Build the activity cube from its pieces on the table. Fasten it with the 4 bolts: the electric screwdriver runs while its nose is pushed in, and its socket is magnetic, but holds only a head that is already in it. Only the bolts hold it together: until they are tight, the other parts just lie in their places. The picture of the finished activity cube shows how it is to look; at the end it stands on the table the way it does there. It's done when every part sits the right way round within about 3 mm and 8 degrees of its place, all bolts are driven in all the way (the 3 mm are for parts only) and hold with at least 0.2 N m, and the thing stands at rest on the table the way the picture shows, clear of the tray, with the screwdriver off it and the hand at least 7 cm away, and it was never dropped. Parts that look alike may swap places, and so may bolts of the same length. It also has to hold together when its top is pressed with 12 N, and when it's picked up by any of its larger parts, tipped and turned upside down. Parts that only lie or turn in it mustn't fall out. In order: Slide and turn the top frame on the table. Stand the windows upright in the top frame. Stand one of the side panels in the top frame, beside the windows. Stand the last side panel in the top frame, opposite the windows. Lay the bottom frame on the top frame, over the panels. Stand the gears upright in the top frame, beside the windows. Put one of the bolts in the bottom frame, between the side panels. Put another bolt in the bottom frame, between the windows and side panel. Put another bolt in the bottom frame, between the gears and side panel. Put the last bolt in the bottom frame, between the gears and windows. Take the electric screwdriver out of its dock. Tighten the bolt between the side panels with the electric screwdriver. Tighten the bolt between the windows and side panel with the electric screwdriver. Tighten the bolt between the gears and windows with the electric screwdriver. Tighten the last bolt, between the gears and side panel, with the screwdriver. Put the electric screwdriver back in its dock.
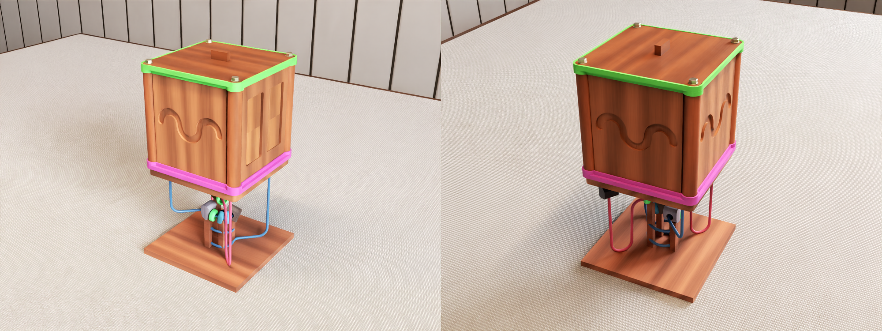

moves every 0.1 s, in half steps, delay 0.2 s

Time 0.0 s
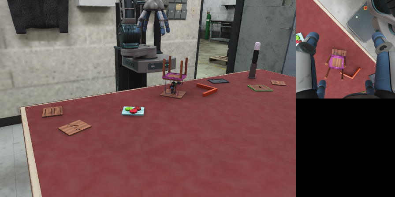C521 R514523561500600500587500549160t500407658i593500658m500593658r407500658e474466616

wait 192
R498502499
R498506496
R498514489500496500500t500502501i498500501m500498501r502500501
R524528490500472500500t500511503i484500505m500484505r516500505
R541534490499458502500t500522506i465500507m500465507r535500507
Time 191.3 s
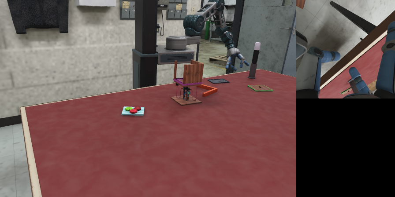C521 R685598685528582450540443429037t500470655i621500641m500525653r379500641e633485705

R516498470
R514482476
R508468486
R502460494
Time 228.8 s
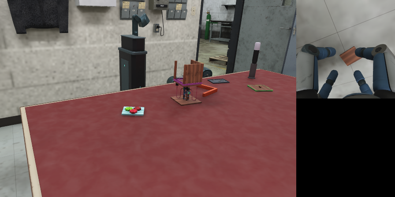C521 R645753709497600502580503440070t500454657i543500656m500544656r458500656e628618704

R519570467498516496500r498500500
R512556476498512496500
R506538485500508497500
R505518493
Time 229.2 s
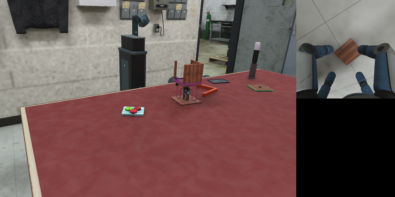C521 R649767700499600500572501431085t500448658i552500657m500552657r449500657e632634698

R504506498498502499500
hold
hold
hold
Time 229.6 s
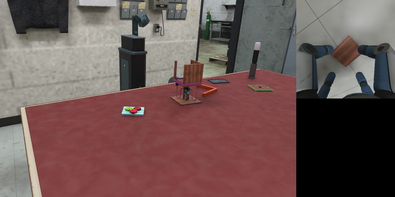C521 R651774697500600500569500427086t500448658i552500657m500552657r448500657e633639696

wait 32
R500502500
R500506500
R500514500
R502526501
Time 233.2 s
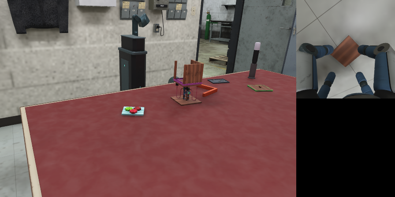C521 R651774697500600499569499427086t500448658i552500657m500552657r448500657e633639697

R504534501
R504538501
R504538501
R502532501
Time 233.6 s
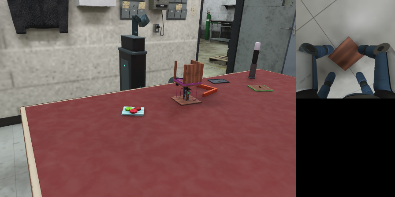C521 R651779698500600499569499427086t500448658i552500657m500552657r448500657e632644697

R502524501
R503518500
R500514500
R500508500
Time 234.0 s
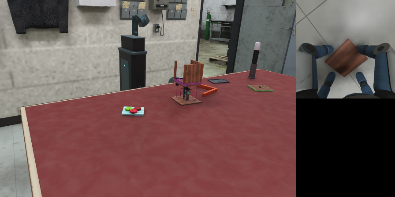C521 R652787698500600499569499427086t500448658i552500657m500552657r448500657e631652697

R500504500
R500502500
hold
hold
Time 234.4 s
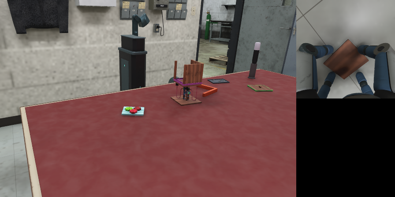C521 R652788698500600499569499427086t500448658i552500657m500552657r448500657e631654697

hold
Rt500504500i497500500m500496500r503500500
Rt500512500i488500500m500488500r512500500
Rt500512500m500488500r512500500
Rt500512500i501500500m500488500r499500500
Rt500502499i497500499m500497499r503500499
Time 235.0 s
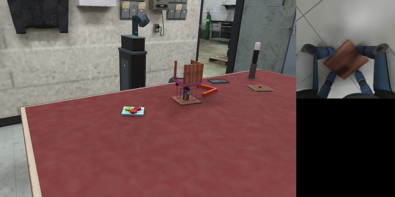C521 R652788698500600499569499427077t500453658i550500658m500548658r451500658e631654697

Rt500505498i490500498m500492498r510500498
Rt500507498i486500497m500490497r514500497
Ri486500497m500490497r514500497
Rt500506499i485500497m500489497r516500497
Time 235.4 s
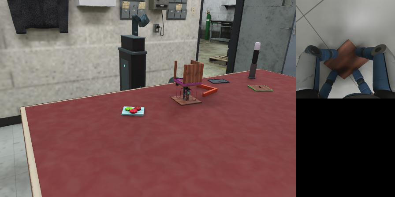C521 R652788698500600499569499427056t500463656i544500657m500538657r456500657e631654697

Rt500507498i484500496m500487496r517500496
Rt500508498i482500496m500486496r518500496
hold
hold
Rr518500495
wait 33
R500500500
R500496500
R500488500
R500480500t500508497
R500472500
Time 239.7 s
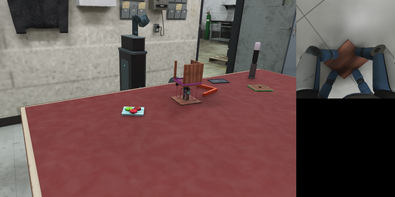C521 R652787698500600499569499427055t500464657i544500657m500538657r456500657e631653697

R501470498
R500476500
R498486499
R500494500
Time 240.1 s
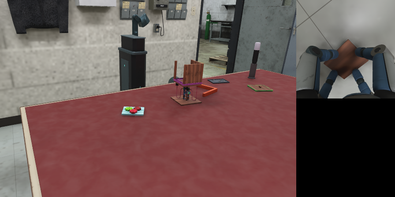C521 R652782698501600499568499427055t500464657i544500657m500538657r456500657e632648697

hold
hold
hold
hold
hold
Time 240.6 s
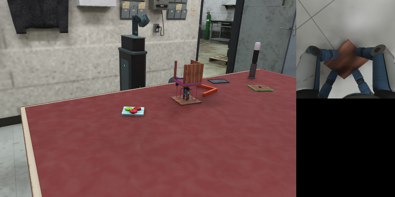C521 R652780698500600499569499427055t500464657i544500657m500538657r456500657e632646697

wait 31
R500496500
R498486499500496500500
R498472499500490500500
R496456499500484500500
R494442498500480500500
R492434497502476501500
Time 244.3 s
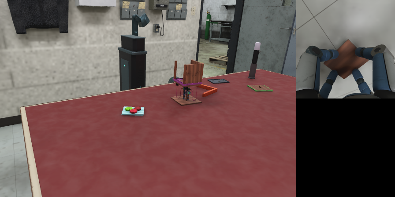C521 R652777698500600499571499430055t500464657i544500657m500538657r456500657e633643697

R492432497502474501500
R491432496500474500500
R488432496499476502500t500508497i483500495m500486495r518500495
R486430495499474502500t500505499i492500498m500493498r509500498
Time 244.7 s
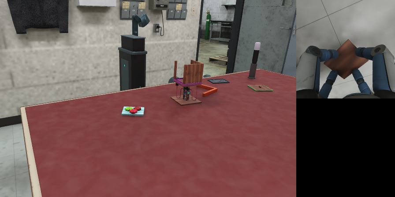C521 R650764697501600500582499443054t500464656i542500657m500537657r458500657e632629696

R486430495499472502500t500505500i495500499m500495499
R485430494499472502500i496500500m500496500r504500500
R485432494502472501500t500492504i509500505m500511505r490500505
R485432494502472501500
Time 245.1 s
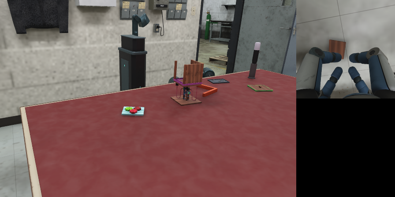C521 R648751696501600500591499458030t500474654i525500653m500523652r476500652e629614695

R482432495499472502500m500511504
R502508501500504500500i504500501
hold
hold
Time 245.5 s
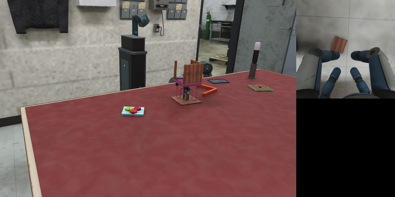C521 R644734695501600500598499480045t500467657i532500657m500532657r468500657e622600694

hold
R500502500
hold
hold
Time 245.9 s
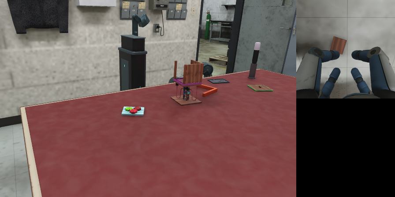C521 R645738695501600500596499474048t500467658i533500657m500533657r467500657e625604694

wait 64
Rr499500500
Rt500494502i510500503m500506502r490500503
Rt500478505i538500505m500524505r473500505
Rt500457504i560500499m500539504r439500498
Rt500454499i576500479m500550499r422500480
Rt500468495m500535496r439500477
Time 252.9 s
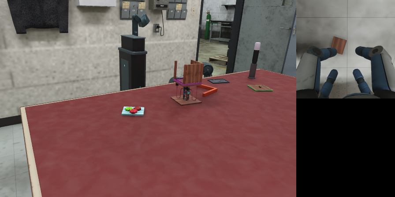C521 R645739695501600500596499473077t500451662i556500663m500547661r450500662e625604694

Rt500481495i530500482m500523495
Ri512500490r487500490
Ri506500495r494500495
hold
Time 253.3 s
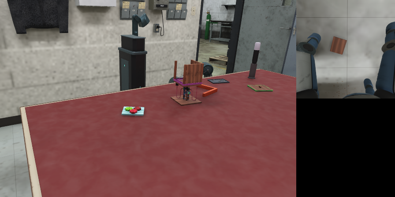C521 R645739695501600500596499473160t500409658i620500642m500590659r380500641e625604694

hold
R500504497
R496510495t500506500m500495500
R494518491t500512500m500489500
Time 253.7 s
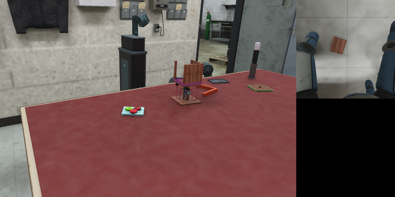C521 R645739695501600500596499473160t500406657i624500638m500593658r376500638e625604694

R491526489t500511500m500489500
R489532488500496500500t500511499m500490499
R489536488500492500500t500511499m500490499
R489540488500488500500t500511500m500490500
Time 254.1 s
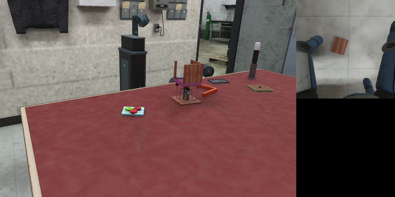C521 R643743693501600500597500474145t500418658i624500638m500582658r375500638e626607693

R489542488500484500500t500513500m500489500
R491542489500482500500t500513500m500488500
R492542490498480499500t500512500m500489500
R491542491498480499500t500512500m500489500
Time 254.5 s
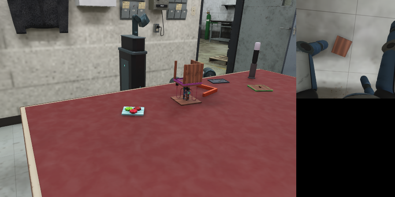C521 R641752691500600500599500484116t500434657i624500638m500570658r375500638e630614690

R492542490500480500500t500512500m500489500
R492542490500480500500t500511500m500489500
R493544493500482500500t500505500m500488500
R495546494500482500500t500503499m500495499r501500501
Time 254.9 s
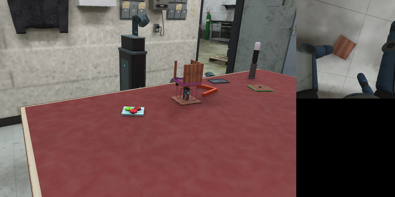C521 R640760689500600500600500497091t500448657i624500638m500558658r375500638e633623689

R495546494500480500500t500513497i497500502m500482496r504500503
R495542494500482500500t500522493i494500505m500469490r506500506
R496538495500486500500t500520494i493500506m500469489r507500506
R497528498500490500500t500489503i503500498m500511503r497500497
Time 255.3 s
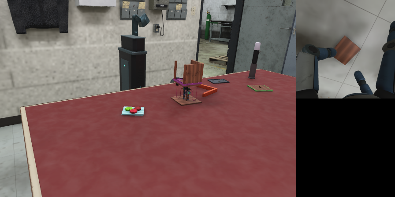C521 R638771687500600500599500514061t500461655i622500639m500541656r378500640e635633687

R498516499498492499500
R500506500
R500502500
hold
